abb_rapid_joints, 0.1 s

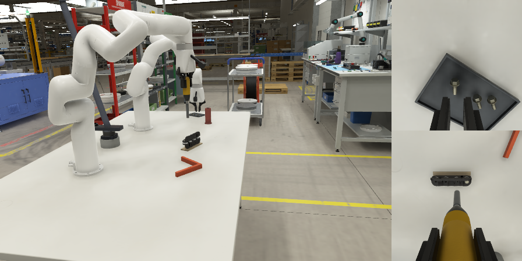R joints 148 -27 -88 95 -27 86 -95, 427 4 330, 1 0 -100, -39 -92 0, 35. L joints -2 26 -52 127 32 41 -164, 338 708 55, 0 0 -100, -100 -4 0, 14. Camera 764 -1432 507, -20 94 -27, 98 19 -4
T_ROB_R: MoveAbsJ [148.2,-27.1,-87.8,95.3,-27.4,86.1,-94.6], vmax, fine, tool0;
T_ROB_R: g_MoveTo 35.0;
T_ROB_L: MoveAbsJ [-2.3,25.7,-51.9,127.1,31.7,40.9,-163.8], vmax, fine, tool0;
T_ROB_L: g_MoveTo 13.8;

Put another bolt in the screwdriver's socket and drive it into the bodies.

T_ROB_R: MoveAbsJ [148.2,-27.1,-87.8,95.1,-27.4,86.3,-94.7], vmax, fine, tool0;
T_ROB_R: g_MoveTo 0.4;
T_ROB_L: MoveAbsJ [-4.4,27.6,-49.2,126.8,33.8,39.4,-165.7], vmax, fine, tool0;
